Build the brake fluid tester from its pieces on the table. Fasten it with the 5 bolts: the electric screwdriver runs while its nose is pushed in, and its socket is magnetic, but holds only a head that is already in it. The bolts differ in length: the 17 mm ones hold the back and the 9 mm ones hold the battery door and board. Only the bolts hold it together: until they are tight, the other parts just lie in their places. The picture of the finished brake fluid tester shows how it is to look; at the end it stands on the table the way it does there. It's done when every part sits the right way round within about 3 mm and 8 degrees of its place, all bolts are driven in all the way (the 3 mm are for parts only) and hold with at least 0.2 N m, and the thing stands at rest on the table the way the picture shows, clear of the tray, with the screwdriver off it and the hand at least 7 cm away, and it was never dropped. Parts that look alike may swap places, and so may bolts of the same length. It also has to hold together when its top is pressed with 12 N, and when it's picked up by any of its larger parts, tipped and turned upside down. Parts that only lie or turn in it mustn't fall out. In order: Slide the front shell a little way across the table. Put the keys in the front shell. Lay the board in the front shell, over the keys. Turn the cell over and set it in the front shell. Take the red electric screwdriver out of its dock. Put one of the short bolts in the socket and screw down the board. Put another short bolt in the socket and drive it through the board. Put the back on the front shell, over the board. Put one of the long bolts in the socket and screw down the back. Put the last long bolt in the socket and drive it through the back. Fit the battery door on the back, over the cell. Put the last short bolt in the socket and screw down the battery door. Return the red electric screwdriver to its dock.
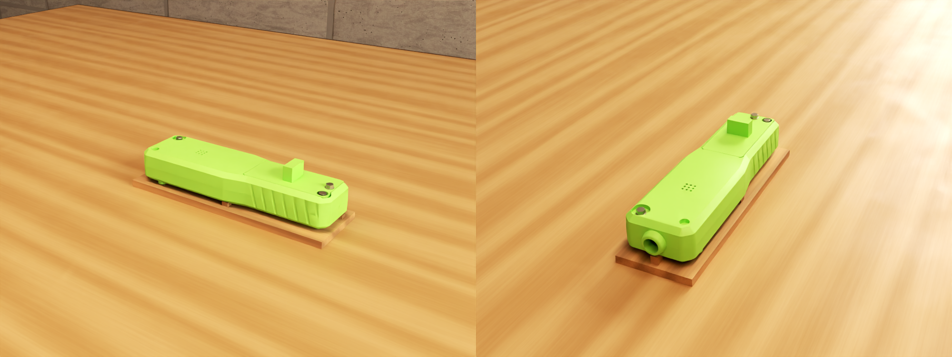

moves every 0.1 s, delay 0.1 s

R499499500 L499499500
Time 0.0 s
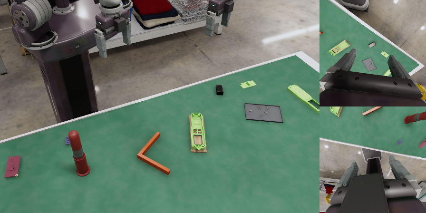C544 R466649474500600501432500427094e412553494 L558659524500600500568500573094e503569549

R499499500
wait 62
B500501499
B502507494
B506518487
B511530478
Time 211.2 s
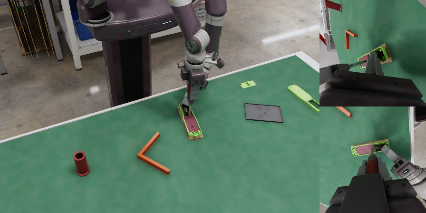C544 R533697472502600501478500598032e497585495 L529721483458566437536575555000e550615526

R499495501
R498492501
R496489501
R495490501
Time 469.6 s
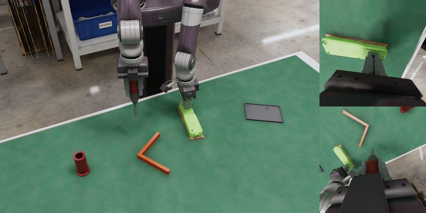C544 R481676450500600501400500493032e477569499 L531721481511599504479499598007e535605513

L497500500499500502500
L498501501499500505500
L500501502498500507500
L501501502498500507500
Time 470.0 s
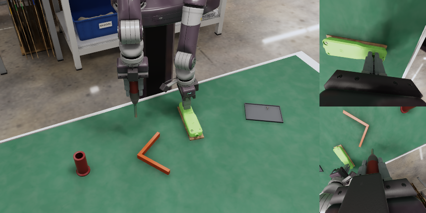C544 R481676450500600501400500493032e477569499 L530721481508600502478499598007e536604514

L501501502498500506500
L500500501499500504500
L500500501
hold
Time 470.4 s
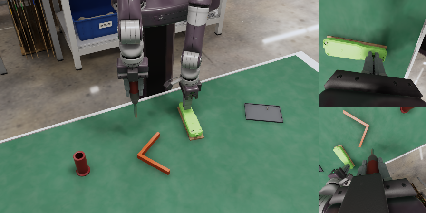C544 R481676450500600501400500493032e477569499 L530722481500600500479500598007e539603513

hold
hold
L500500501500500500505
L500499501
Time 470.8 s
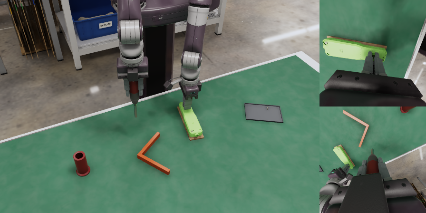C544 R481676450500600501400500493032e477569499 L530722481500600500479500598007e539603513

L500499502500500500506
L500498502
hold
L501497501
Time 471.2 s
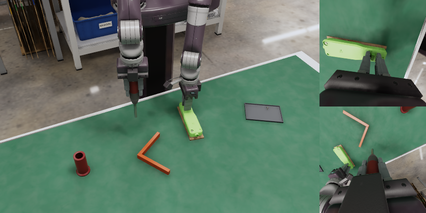C544 R481676450500600501400500493032e477569499 L530722481500600500479500598018e539603513

L501494501
L501489501
L501484501
L501479501
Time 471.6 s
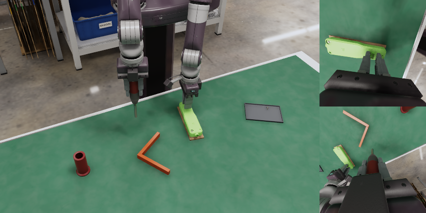C544 R481676450500600501400500493032e477569499 L530719481500600500479500598018e539601513

L500478501
L500483501
L500490502
L500495501
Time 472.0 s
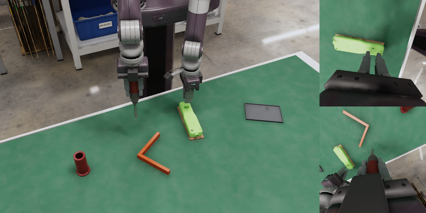C544 R481676450500600501400500493032e477569499 L530711481500600500479500598018e540594515

hold
hold
hold
hold
hold
hold
L501499501
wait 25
L502499501500501500500
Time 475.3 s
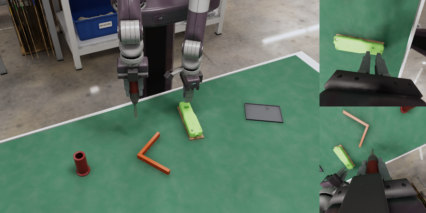C544 R481676450500600501400500493032e477569499 L530711481500600500479500598018e540593515

L506499500500504500500
L511500498499508500491
L517500495499512500500
L525500494500517500500
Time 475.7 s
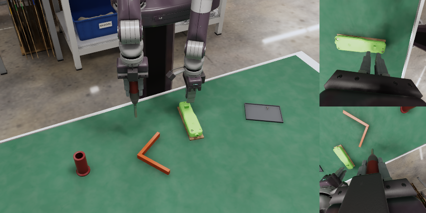C544 R481676450500600501400500493032e477569499 L534711480500600500487500599008e541593515

L532501493500522500500
L537502493500525500500
L540502494500526500500
L540502495500527500500
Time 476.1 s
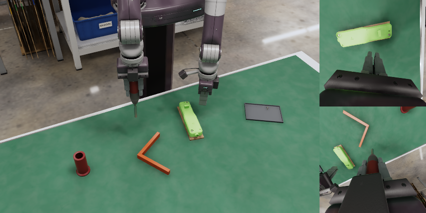C544 R481676450500600501400500493032e477569499 L547712476499600500519500598009e550595513

L540502496499527500500
L540502498499527500500
L541501500499527499500
L541501501500527499500
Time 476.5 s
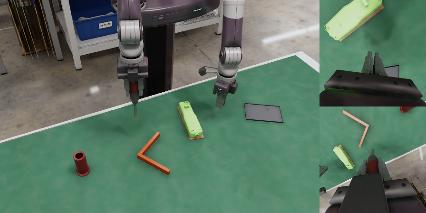C544 R481676450500600501400500493032e477569499 L564713474499600500555501583009e561597512

L541502503500527499500
L541502505500527500500
L542502507500528500500
L542502508500528499500
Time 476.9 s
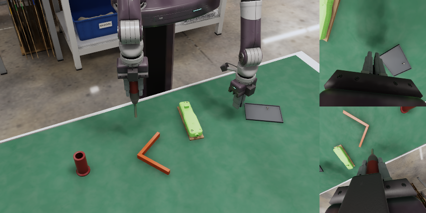C544 R481676450500600501400500493032e477569499 L581714475499600500583501555009e573599513

L541502508499527499500
L541502509499527499500
L541503512500527499500
L539504514500526499500
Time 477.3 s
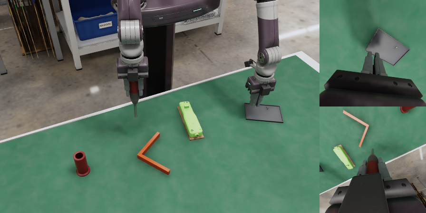C544 R481676450500600501400500493032e477569499 L599715478499600500598501518009e584600515

L535505514500523500500
L528505512500519500500
L520505509500515499500
L513505506500510499500
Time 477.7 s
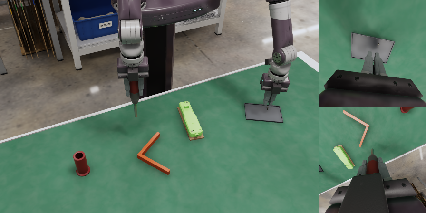C544 R482676450500600501400500493032e477569499 L613718483499600500599501487009e594603519

L507504504500505499500
L502502502
hold
L500500501500500500500
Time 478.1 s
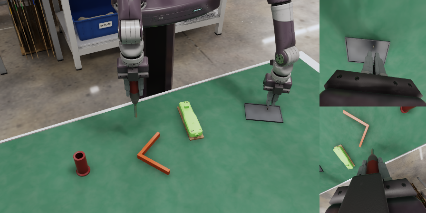C544 R482676450500600501400500493032e477569499 L615720484500600500598500480009e596605520

hold
hold
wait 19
L500503502
L500507502
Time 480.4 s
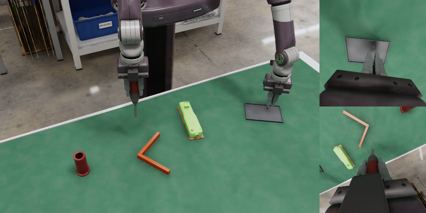C544 R482676450500600501400500493032e477569499 L615720484500600500598500480009e596606520

L500513502
L500517501
L500516501
L499513502
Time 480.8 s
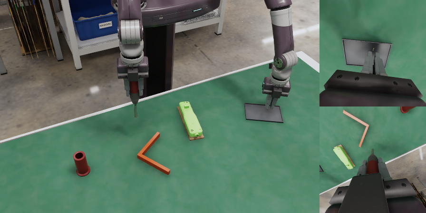C544 R482676450500600501400500493032e477569499 L615725484500600501598500480009e596611519

L499509502
L499506501
L500503500
L500502500
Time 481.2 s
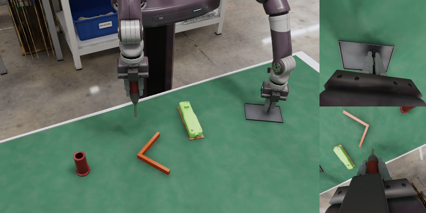C544 R482676450500600501400500493032e477569499 L615730484500600501598500480009e596615519

hold
hold
hold
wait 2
L500500501499500500497
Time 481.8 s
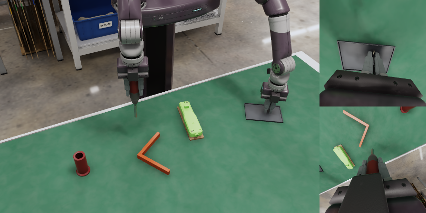C544 R482676450500600501400500493032e477569499 L615730484500600500598500480009e596615519

hold
L500500501500500500500
hold
hold
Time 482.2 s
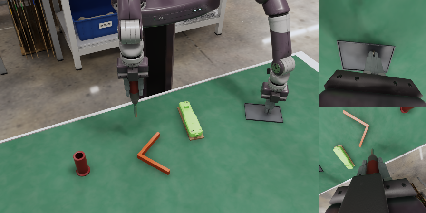C544 R482676450500600501400500493032e477569499 L615730484500600500598500480002e596615519

hold
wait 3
L500499501500500500497
L500497502
L500493502
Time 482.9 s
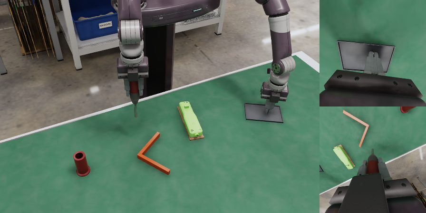C544 R482676450500600501400500493032e477569499 L615730484500600500598500480002e596615519

L500486501500500500504
L499479500
L499474501
L500474501
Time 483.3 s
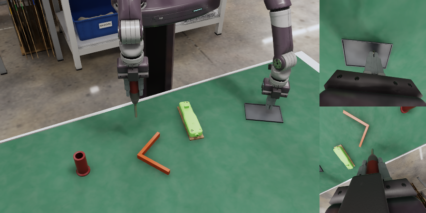C544 R482676450500600501400500493032e477569499 L615724484500600500598500480002e596610519

L501480501
L501487501
R500498501 L500493501
hold
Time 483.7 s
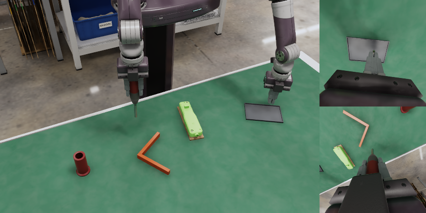C544 R482676450500600501400500493032e477569499 L615717484500600500598500480002e596603520

hold
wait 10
R501498502500499499500 L499499501500499500490
R504499505501498498500 L497499502500497501500
R510501509502496497500e502504502 L493500503500494503500
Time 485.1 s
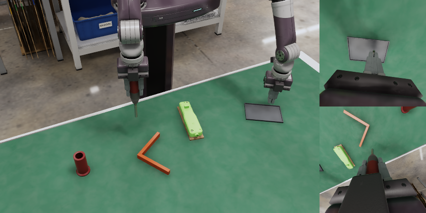C544 R482676450501600501400501492032e477569499 L615716484500600500598500481002e595602520

R518502513503492494500 L487500504500490505500
R526503518505489491500 L481500506501486506500
R533503523506485489500 L475500508502481508500
R537505526507483487500 L471501509503477509500
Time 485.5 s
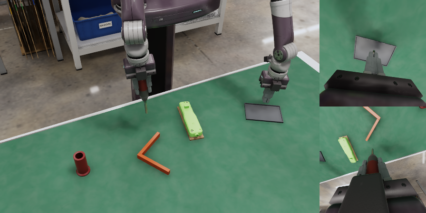C544 R491678456510599507403511480032e479570500 L609717486493600501600507498002e595602520

R540504526506483485500 L470500508503476510500
R540503526505483484500 L469499508503475510500
R541502526503483483500 L468499508504475511500
R541500526502483482500 L469498507504475511500
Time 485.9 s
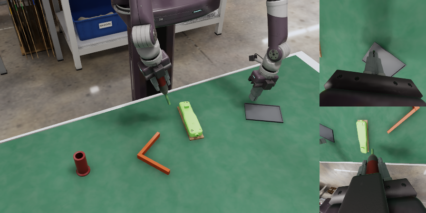C544 R507680466527594519415532458032e482572499 L596717489479598501592519533002e593601520

R541498525501483481500 L470497506505475510500
R540497524499484481500 L471496505505475510500
R538497523498486482500 L471496504505475510500e498497497
R534499521498489484500e508512505 L472495504506475510500
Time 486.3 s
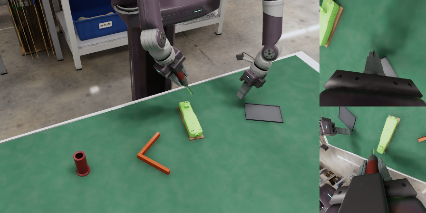C544 R524680475545585527438551440031e486575500 L584716491466594497571527565002e591599520

R527502517498492487500 L474495503506475510500
R520504513498494491500 L474496504506475510500
R513503508498497495500 L476493503507476510500
R508505505 L476495503507476510500
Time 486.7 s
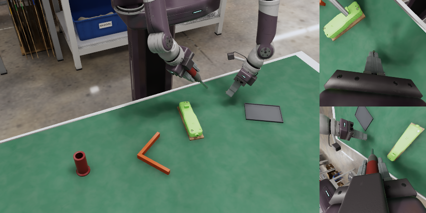C544 R535681481554579530454558433032e489579502 L573715493456589492539527588002e589598520

R504504503500500499500 L477496502507476510500
R502501502 L479496502507475510500
L480495502508476510500
L482495502508476509500
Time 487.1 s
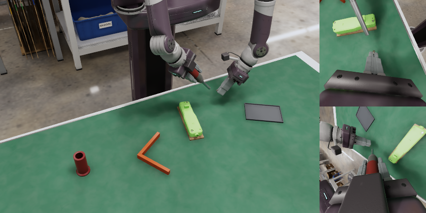C544 R537683482555578530455558432032e490581502 L563713493448584484501520598002e587598520

R499499501 L483496502508477509500
L485496502507478509500
L489496501506482508500
L492497501505486506500e499500496
